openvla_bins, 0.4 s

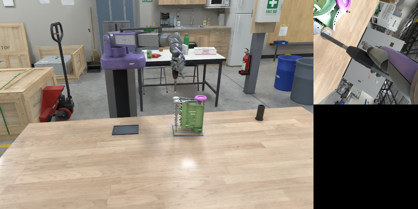R 64 -164 1069, -63 66 -40, 75 39 -53, 0, tips 65 96 79, 21 45 89, 5 38 84, -11 34 79, -28 41 74. Base. Camera 659, -1 -91 -42

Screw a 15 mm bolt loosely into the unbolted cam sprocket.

127 136 131 128 128 128 0 128 128 128 128 128 128 128 128 128 128 128 128 128 128 128 128 128 128
